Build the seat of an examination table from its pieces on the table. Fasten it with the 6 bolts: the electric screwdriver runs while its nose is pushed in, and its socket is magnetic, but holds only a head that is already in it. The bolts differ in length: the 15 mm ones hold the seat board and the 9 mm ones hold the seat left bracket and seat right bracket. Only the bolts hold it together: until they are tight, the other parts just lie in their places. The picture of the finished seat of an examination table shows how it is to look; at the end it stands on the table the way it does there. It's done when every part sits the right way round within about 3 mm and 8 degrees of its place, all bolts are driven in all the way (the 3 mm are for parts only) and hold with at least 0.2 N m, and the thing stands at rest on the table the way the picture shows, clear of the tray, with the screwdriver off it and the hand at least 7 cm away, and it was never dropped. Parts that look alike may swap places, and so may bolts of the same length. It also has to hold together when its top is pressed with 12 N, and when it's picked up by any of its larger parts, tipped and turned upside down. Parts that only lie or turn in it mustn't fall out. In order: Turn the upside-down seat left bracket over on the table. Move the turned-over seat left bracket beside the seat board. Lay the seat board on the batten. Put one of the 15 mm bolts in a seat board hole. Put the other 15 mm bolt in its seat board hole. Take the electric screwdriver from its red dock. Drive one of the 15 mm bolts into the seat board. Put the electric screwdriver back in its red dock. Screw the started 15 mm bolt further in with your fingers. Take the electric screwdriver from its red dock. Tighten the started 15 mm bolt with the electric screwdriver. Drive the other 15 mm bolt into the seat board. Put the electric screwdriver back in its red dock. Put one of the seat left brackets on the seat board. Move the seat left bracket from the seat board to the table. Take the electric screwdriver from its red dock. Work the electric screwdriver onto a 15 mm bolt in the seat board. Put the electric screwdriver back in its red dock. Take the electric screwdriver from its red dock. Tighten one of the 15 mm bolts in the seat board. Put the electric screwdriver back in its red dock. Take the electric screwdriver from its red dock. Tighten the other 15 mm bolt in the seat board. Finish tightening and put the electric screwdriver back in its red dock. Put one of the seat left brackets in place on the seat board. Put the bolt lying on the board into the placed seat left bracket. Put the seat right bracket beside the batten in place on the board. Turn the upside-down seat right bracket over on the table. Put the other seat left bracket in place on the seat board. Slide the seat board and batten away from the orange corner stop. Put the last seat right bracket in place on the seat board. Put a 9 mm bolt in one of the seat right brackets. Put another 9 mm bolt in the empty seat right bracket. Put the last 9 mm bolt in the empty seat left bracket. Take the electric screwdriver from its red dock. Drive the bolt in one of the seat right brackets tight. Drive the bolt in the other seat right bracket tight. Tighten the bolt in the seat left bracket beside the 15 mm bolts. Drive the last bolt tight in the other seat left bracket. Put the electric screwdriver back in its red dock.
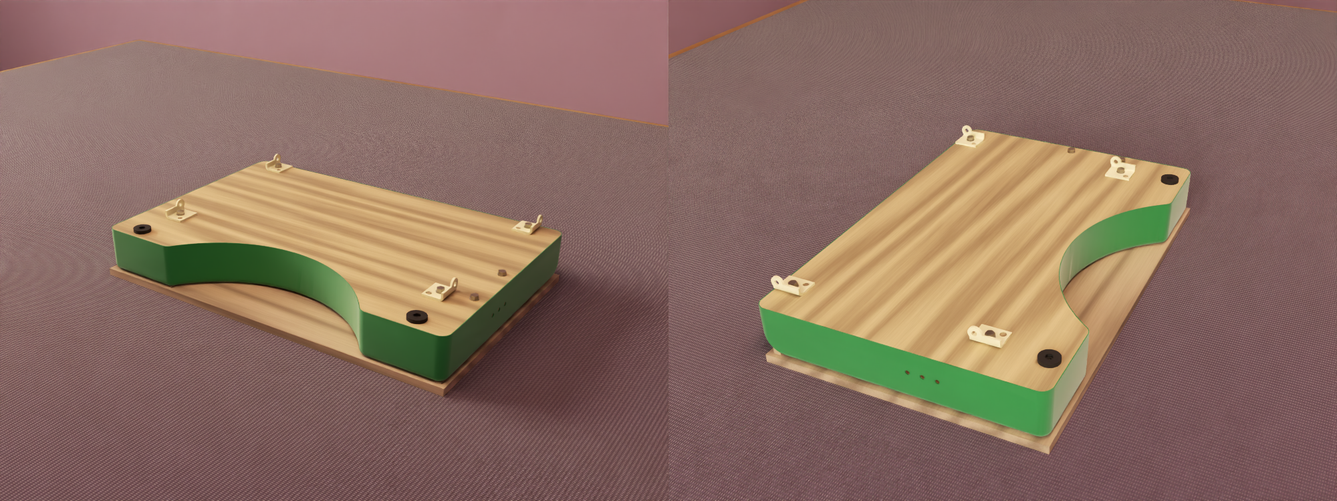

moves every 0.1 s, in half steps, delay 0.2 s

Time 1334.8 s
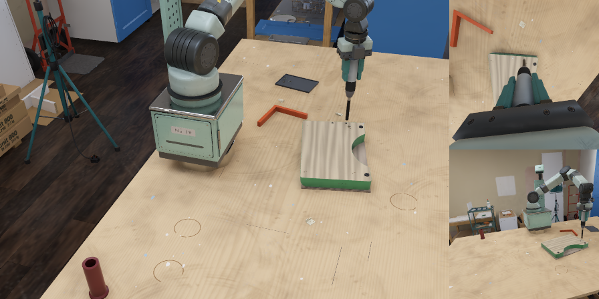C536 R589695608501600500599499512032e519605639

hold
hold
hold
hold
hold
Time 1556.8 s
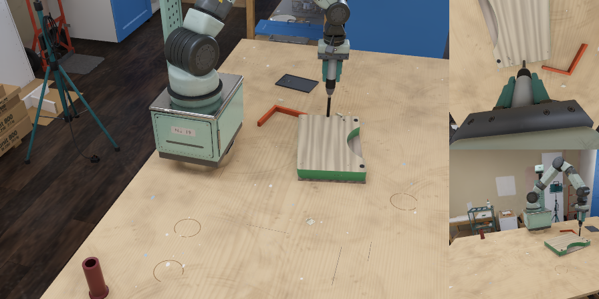C536 R575702620500600500400500494031e518586617

R501502502500382500500
R502500499499402498500
R502502499501448497500
hold
hold
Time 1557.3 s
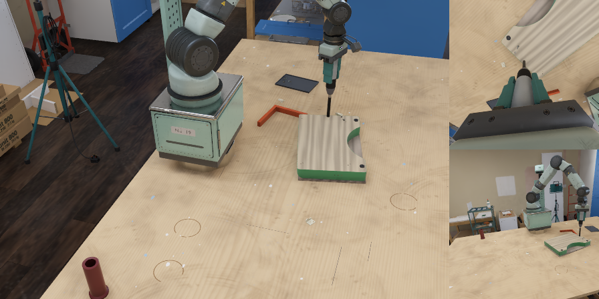C536 R576702620501600500439500421032e521584609

hold
hold
hold
hold
hold
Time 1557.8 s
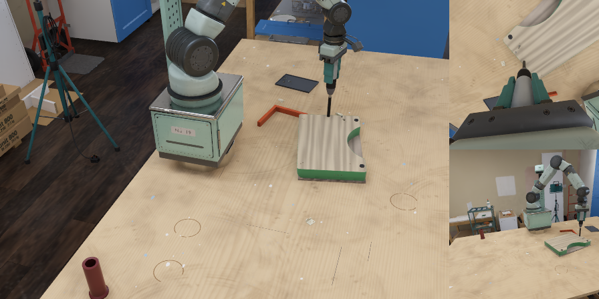C536 R576702620501600500440501420032e520583609

hold
hold
hold
R500502500500500500500
hold
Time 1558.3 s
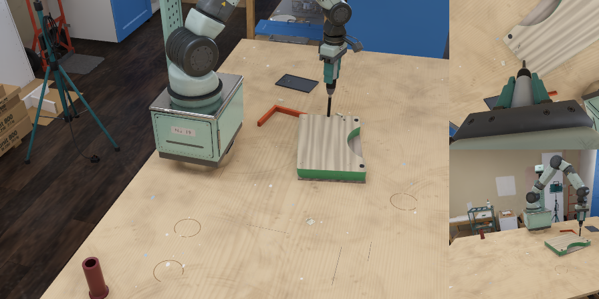C536 R576702620501600500439500421032e521584609

hold
hold
hold
hold
hold
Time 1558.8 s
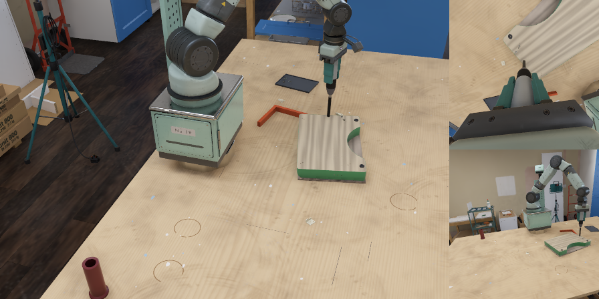C536 R576702620501600501439501420032e521583609

hold
hold
hold
hold
hold
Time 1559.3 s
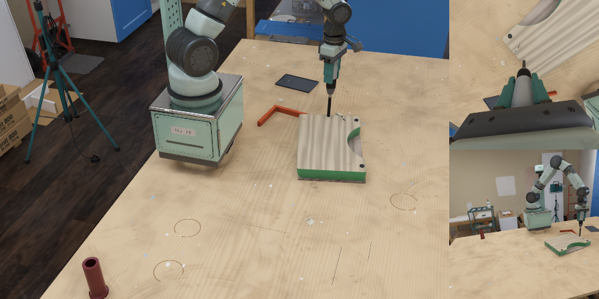C536 R576702620501600501439501420031e521583609

hold
hold
hold
hold
hold
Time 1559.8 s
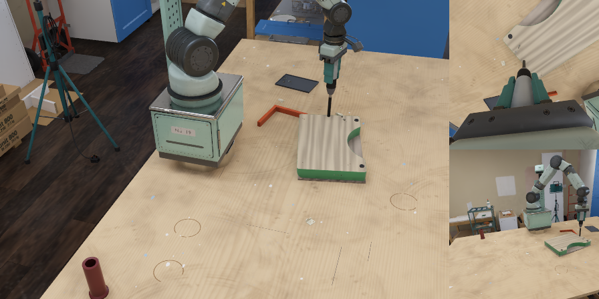C536 R576702620501600500439500420031e521584609

R500504500
R500500500
hold
hold
R500502500
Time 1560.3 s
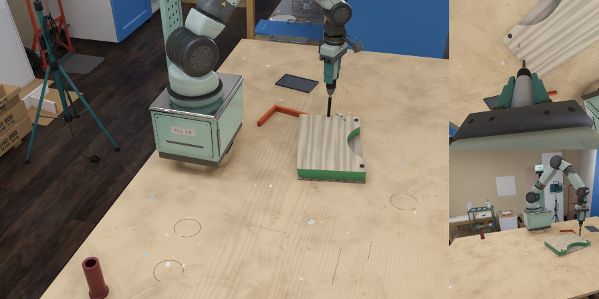C536 R576702621500600501439501420032e521584609

hold
hold
hold
hold
R500504500
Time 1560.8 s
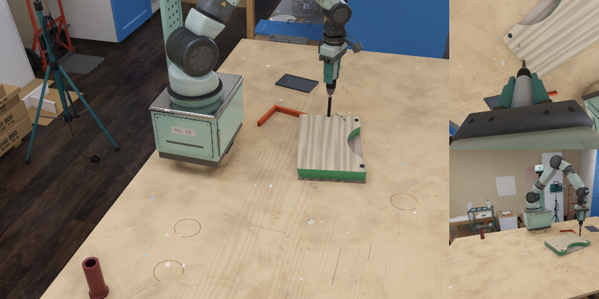C536 R576702620501600501439501421031e521583608

R500502500
hold
hold
hold
R500502500
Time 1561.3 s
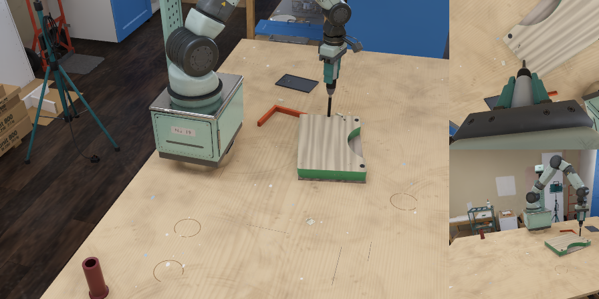C536 R576702621501600500439501421032e521584609

hold
hold
R500504500
R500502500
hold
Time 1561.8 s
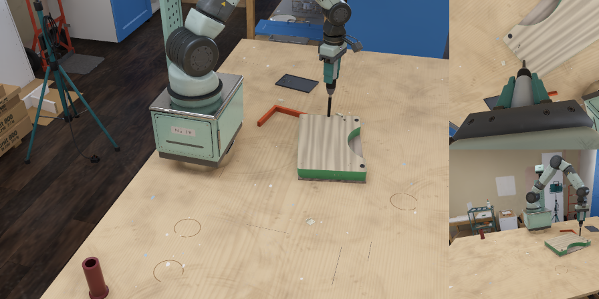C536 R576702621501600500439501420031e521584609

hold
hold
hold
R499502498
R500504500
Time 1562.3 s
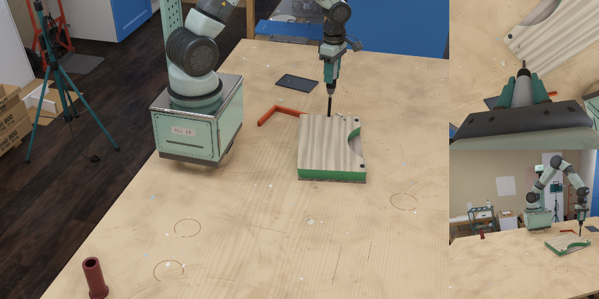C536 R576702621501600500439501420032e521583609

R500502500
hold
R500502500
hold
hold
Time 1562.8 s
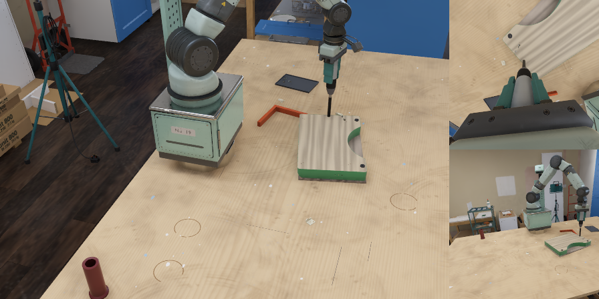C536 R576702621501600500439501421031e521584609

hold
hold
hold
hold
hold
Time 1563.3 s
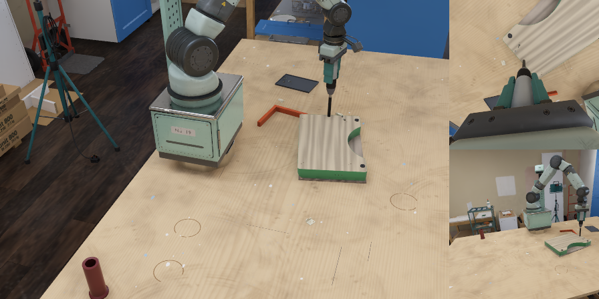C536 R576702621501600500439501421032e521583609

hold
hold
hold
hold
R500504500
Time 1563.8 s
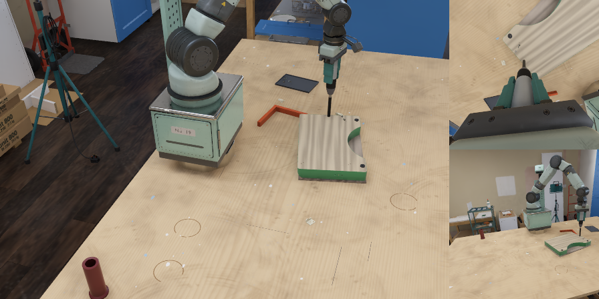C536 R576702621501600501439501421031e521583609

R499502498
hold
hold
hold
R500504500
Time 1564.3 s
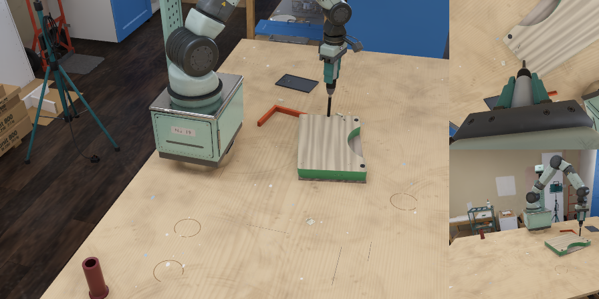C536 R576702620501600500439501421031e521584609

R500502500
hold
hold
hold
hold
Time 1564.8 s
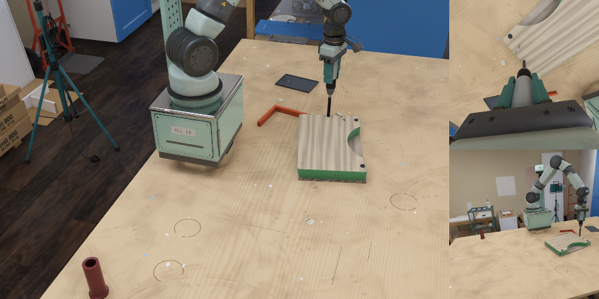C536 R576702620501600501439501421032e521583609

R500504500
R501502502
R501500502
hold
hold
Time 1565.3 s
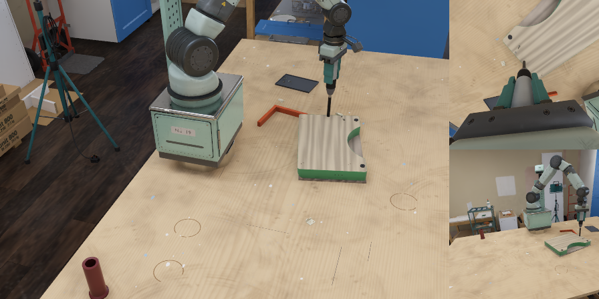C536 R576702620501600499439500420032e521584609

hold
hold
R501496502
R501492502
R500488500
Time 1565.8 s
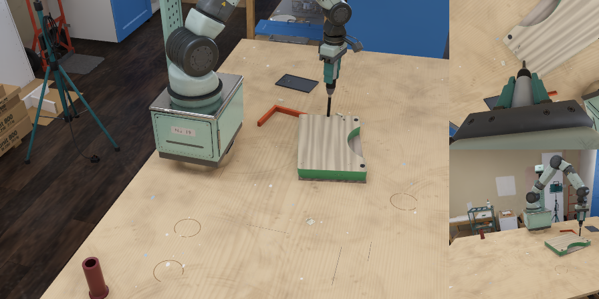C536 R576702621501600500439501420032e521583609

R502482499
R502476499
R493482505
R481490511
R476496517
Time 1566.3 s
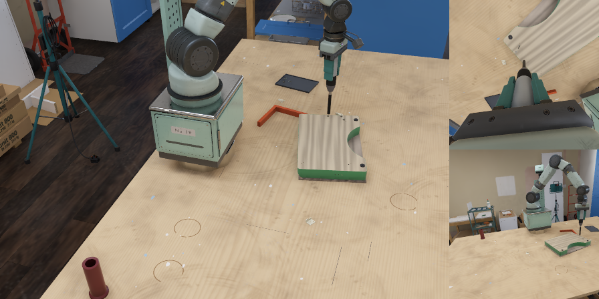C536 R575698621501600500439501421032e519582608

R477496519e484494514
R483498512
hold
R500498500
hold
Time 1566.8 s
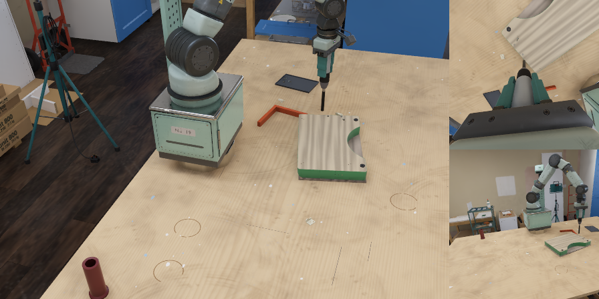C536 R571698624501600500439501421032e515580610

R500498500
hold
hold
hold
hold
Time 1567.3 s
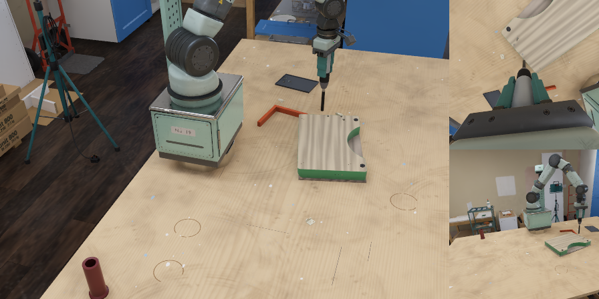C536 R571698624501600500439501421032e516580610

hold
hold
hold
hold
hold
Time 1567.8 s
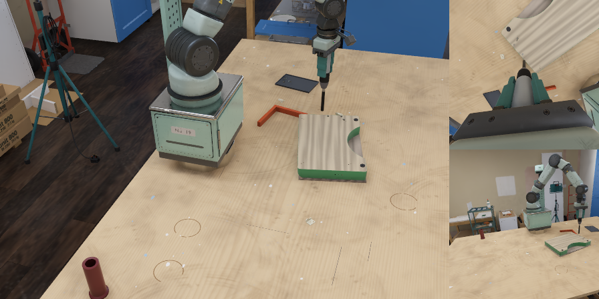C536 R571698624501600500439501421032e516580610

hold
hold
hold
hold
hold
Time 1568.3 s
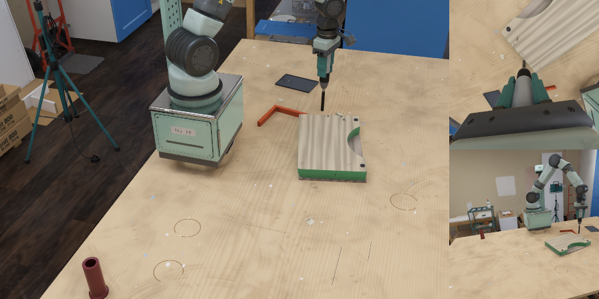C536 R571698624501600500439501421032e516580610

hold
hold
hold
hold
hold
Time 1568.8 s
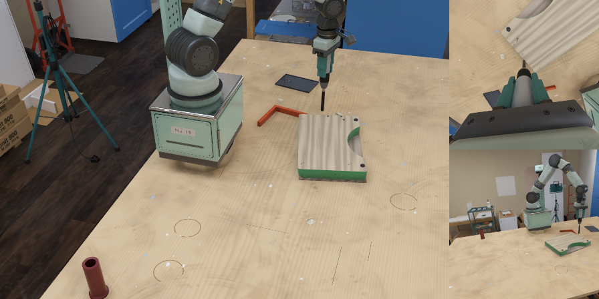C536 R571698624501600500439501421032e516580610

hold
hold
hold
hold
hold
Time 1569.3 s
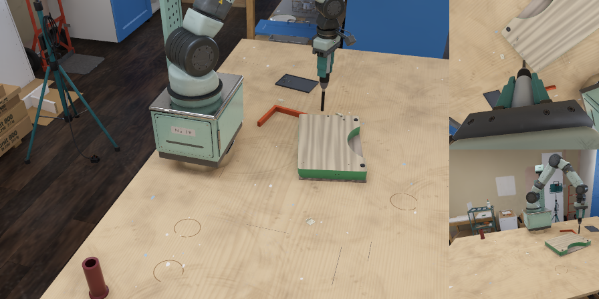C536 R571698624501600500439501421032e516580610

hold
hold
hold
hold
hold
